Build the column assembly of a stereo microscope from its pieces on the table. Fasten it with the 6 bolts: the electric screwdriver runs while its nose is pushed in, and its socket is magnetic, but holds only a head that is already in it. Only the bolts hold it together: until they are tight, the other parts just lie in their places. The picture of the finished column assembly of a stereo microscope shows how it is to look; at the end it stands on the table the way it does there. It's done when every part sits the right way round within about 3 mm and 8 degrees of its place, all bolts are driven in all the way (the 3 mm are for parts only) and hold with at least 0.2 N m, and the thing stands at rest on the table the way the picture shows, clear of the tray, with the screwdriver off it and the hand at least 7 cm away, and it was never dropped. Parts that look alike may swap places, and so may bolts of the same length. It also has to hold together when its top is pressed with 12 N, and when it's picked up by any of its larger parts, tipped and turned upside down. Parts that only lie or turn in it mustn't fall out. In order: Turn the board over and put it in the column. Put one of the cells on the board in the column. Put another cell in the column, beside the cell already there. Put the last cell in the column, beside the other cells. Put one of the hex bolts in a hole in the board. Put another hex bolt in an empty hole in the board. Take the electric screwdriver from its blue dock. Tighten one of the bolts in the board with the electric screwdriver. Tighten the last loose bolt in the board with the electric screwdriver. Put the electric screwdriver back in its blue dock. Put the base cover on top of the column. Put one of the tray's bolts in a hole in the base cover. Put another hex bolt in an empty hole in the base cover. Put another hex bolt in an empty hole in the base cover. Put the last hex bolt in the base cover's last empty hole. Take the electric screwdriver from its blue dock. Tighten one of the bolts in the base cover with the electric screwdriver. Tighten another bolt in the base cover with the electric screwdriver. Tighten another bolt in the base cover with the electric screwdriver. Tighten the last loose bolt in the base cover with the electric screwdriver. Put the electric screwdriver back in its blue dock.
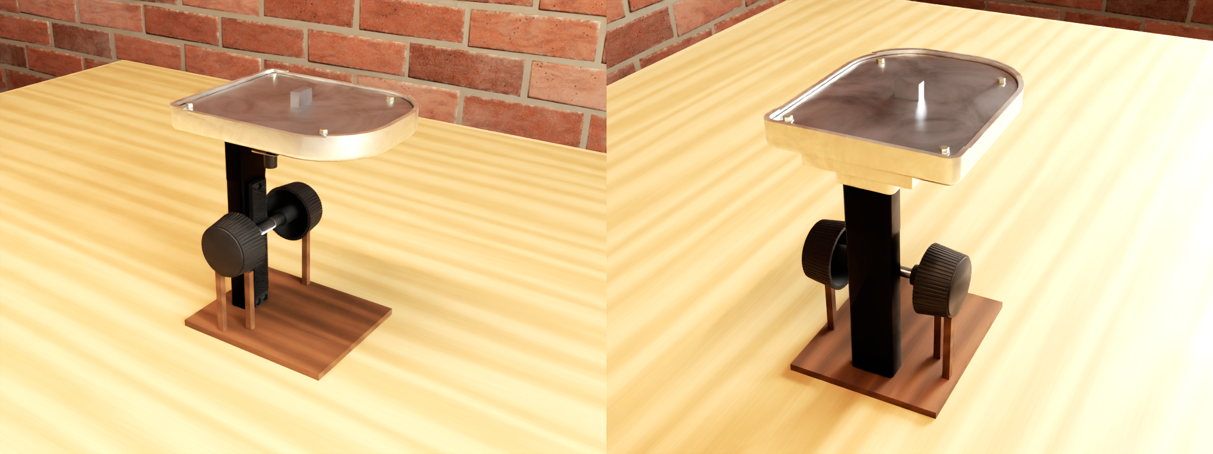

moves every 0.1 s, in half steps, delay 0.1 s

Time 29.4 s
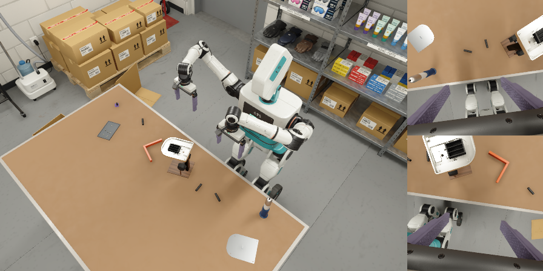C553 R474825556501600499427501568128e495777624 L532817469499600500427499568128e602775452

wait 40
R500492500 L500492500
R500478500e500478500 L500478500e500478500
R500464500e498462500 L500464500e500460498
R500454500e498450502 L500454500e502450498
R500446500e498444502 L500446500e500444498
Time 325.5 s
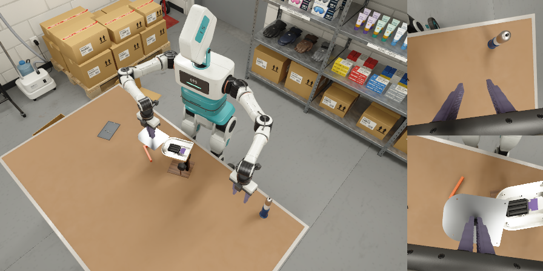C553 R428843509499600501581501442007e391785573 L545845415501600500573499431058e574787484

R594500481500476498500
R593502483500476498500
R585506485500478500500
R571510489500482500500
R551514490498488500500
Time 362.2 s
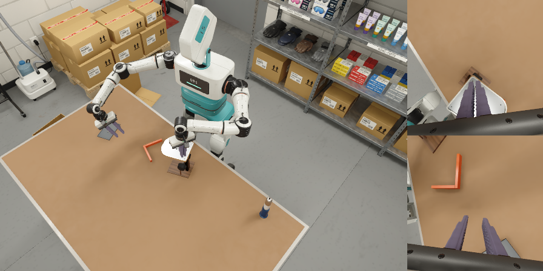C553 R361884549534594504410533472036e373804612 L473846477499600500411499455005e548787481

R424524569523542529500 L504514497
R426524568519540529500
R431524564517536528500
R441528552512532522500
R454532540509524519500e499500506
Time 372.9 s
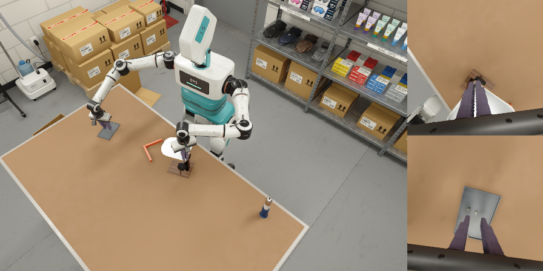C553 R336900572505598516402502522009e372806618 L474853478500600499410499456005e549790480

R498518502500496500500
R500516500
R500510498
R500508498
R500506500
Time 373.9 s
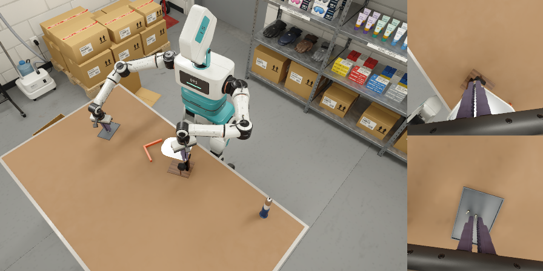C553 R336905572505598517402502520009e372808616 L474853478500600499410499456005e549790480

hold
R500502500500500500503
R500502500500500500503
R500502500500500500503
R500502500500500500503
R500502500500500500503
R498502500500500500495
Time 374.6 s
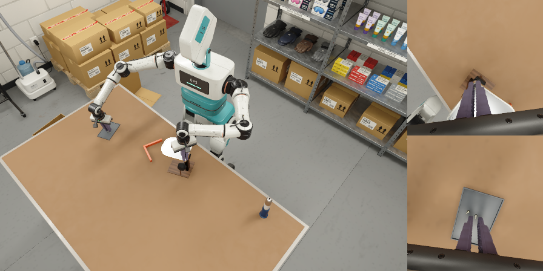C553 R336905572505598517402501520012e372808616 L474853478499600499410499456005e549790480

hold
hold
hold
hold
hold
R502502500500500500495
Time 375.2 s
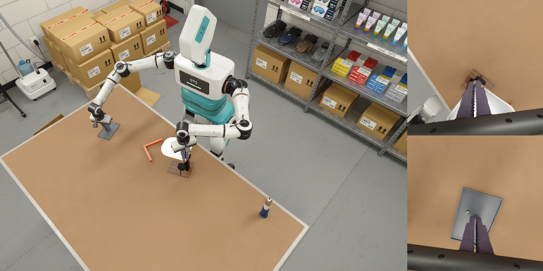C553 R335905572505599516402501521005e373808616 L474853478500600499410499456005e549790480

hold
hold
hold
hold
hold
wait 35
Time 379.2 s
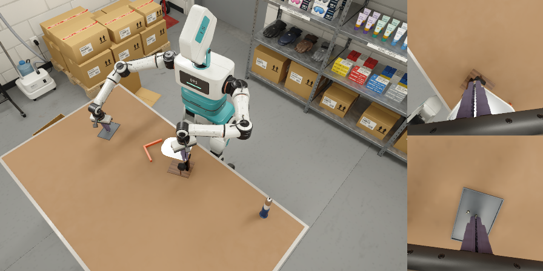C553 R336905572505599516402501521002e372808617 L474853478500600499410499456005e549790480

hold
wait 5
L500502500500502500515
L500502500500502500506
hold
hold
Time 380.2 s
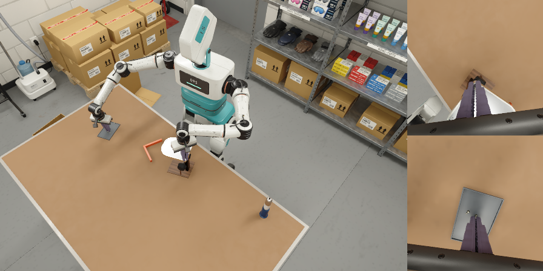C553 R336905572505599516402501521002e372808617 L474854478500600499410499457020e549790480

hold
hold
hold
R500496500 L500496500
R502490500 L498490500
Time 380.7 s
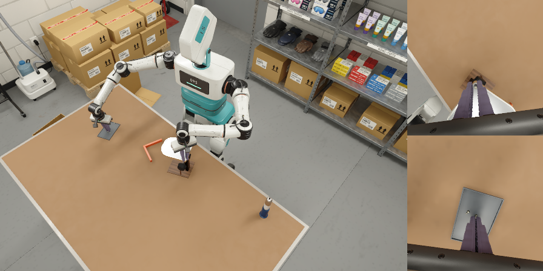C553 R336905572505599516402501521002e372808617 L474854478500600499410499457011e549790480

R504478497500498498500 L496482501
R511470492497494494500 L493478505500498500489
R527464481492486489500 L482474513500494502500
R546464472489478483500 L468474525501488504500e478482501
R563468464484468478500 L451476538503484506500
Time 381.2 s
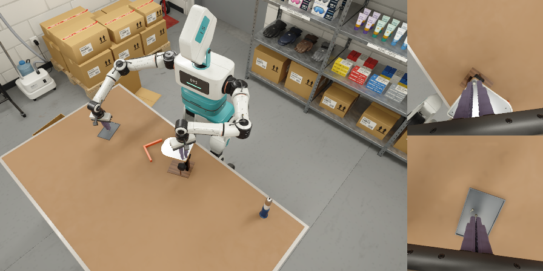C553 R339899570508599514401506515002e372805619 L472849479499600500411499455011e547788480

R576472456479462473500 L437482547506480509500
R585476450475460472500 L426486554506476509500
R588474443471458472500 L421486561506474509500
R588472442467458473500 L419488563508474511500
R588472442465458473500 L419494562508474511500
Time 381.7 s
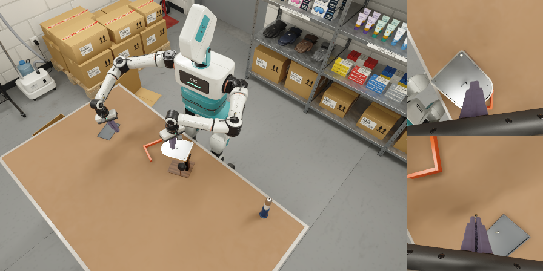C553 R362890555530595499408529472002e372804622 L452843494491600503423495436000e531785483

R588472442464460475500 L420506559508474511500
R588470443462460478500 L422518559510474511500e448506518
R586468444460462480500 L426532558510474511500
R588466443459464482500e501512496 L428544556509474509500
R589466445457466483500 L429552552509476509500
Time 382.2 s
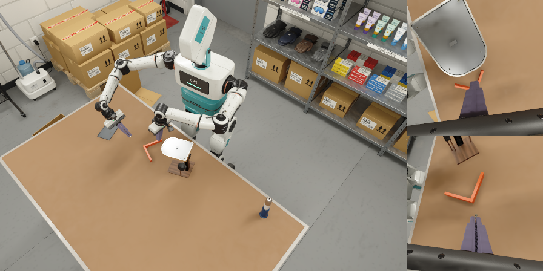C553 R386881539553583482434527430002e372808622 L431848511481598508442495419000e515788488

R587472450457468483500 L434556545509478509500
R576474456461472486500 L443556537507480507500
R559478462466478491500 L454552530505486507500
R542484473475486494500 L469542521505492505500
R526490484485492494500 L481534511
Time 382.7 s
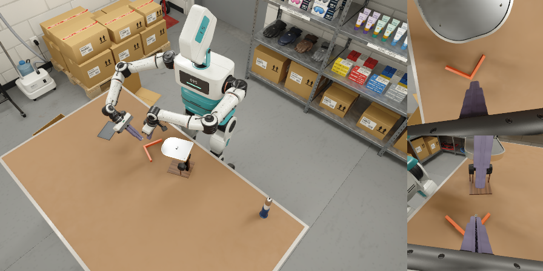C553 R406874527568568471457504410002e373813620 L416862522474596511457499410000e505797494

R511496492493496497500 L490524504500498502500
L496516503
L498506502
hold
hold
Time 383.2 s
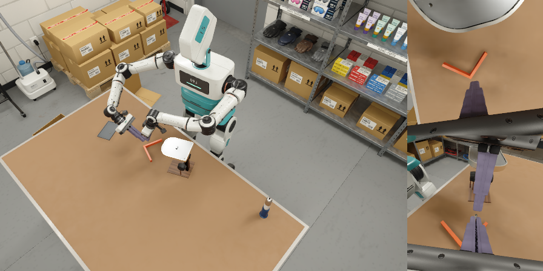C553 R408873525570565470460501409002e373814619 L414867523473596512459499409000e504799495

hold
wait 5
L498502500
L496502503
L494504503
L494506503
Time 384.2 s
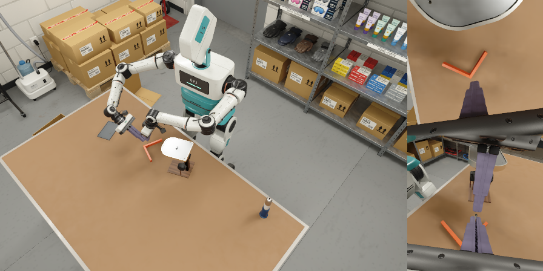C553 R408873525570565470459501409002e373814619 L413867523473596512459499409000e504799495

L495506505
L495504505
L494504503
L498504500
L500504500
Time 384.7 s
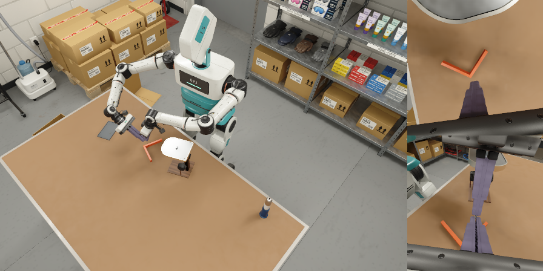C553 R408873525570565470459501409002e373814619 L412869524473596512459499409000e502800496

L500504500
L500504500
L500504500
hold
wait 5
L500504500500500498514
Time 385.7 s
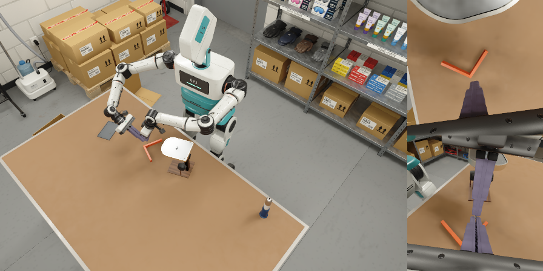C553 R408873525569565470459501409002e373814619 L412869524473595512459499409000e503800496

L500504500500500498511
hold
hold
hold
hold
L498498500
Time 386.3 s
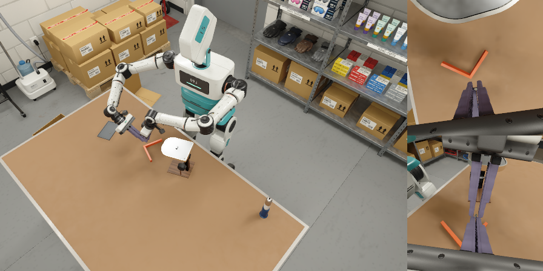C553 R408873525570565470460501409002e373814619 L412870524474596512459500409011e502800496

hold
L500498500
hold
L502498500
hold
hold
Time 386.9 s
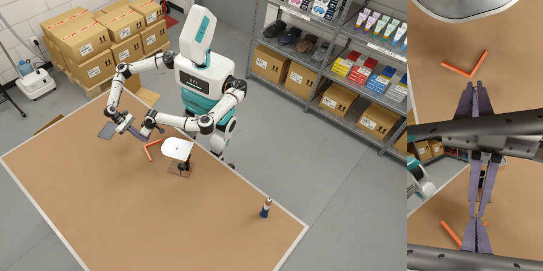C553 R408873525570565470459501409002e373814619 L412869524474596512459500409011e502800496

L500500500500500500489
hold
hold
hold
hold
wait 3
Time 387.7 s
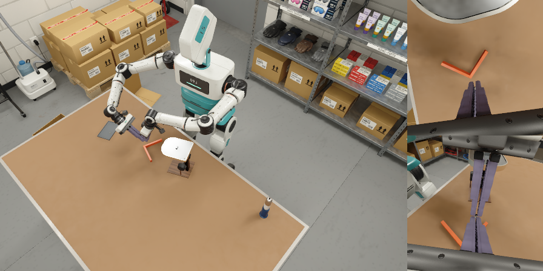C553 R408873526570565470460501409002e373814619 L412869524474596512459500409005e502800496

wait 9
R500500500500500500515
R500500500500500500510
hold
hold
hold
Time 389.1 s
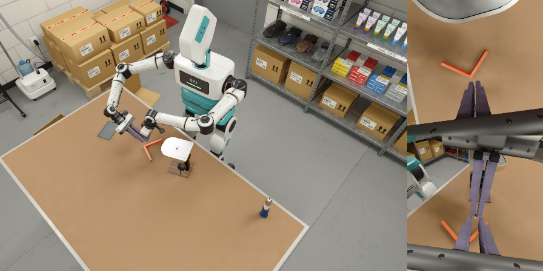C553 R408873525570565470460501408012e373814619 L412869524474596512459500409005e502800496

hold
R496500503 L500498500
R492498503 L500496498
R485498506498500500500 L504488497
R476498512496498503500 L508482497500498500500
R470500517493490507524 L517474495500494498500
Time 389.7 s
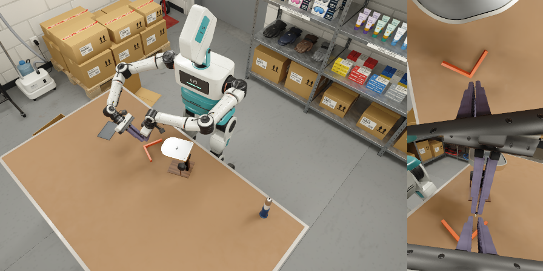C553 R406873527570565469460500408012e373813621 L412867524473596511459499409005e503799496

R467502519487482510500 L529464491501488496500
R463506520478474516500 L543452487503482491500
R465510520471464523500 L556446485504478489500
R467510521468456525500 L566440483504474487500
R467512521466452526500 L570438483502472486500
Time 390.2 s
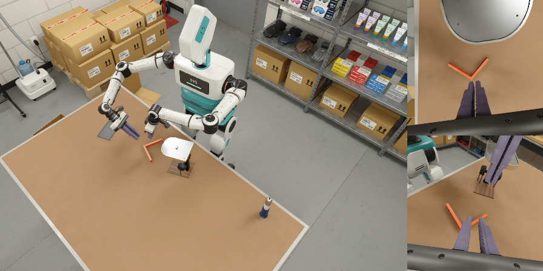C553 R397874531567569472480481404029e373813622 L421857521477597510471503404005e509793491

R465514520466450526500 L570440483502470486500
R467512519466448526500 L574448482502470486500
R467510519466448526500 L582460481502470486500
R469510521467446523500 L588474480500470488500
R467512521467446523500 L592488479500468488500
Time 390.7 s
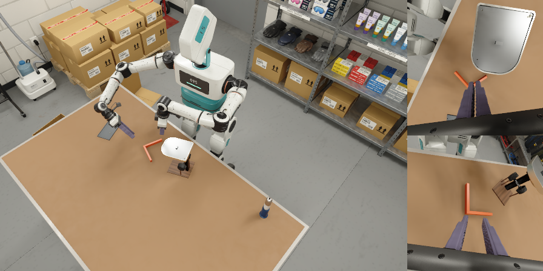C553 R387877538560577480537450422036e373813621 L444841516487599505502506400005e526782485

R469512521469446523500 L596502479500468486500
R467512523471444521500 L598510478500470486500
R467510521471442519500 L598512476498470488500
R469510519471442519500 L592516477498470488500
R469510519473442519500e498492498 L584520481498474490500
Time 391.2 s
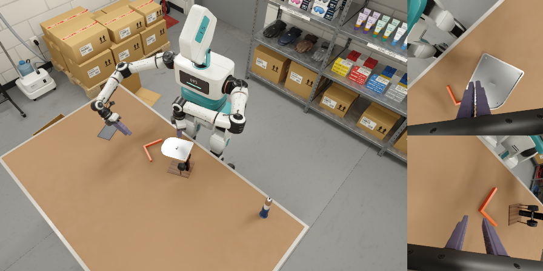C553 R379880543554583486575445463036e373813621 L467842510495600502529503404005e541781482

R467510521475442518500 L567520485499480492500e553500500
R467510523474440516500 L547520489499486494500
R469510523476440514500 L525518494499492496500
R469512521478438514500 L510516498499496496500
R467508519478438514500 L502510500
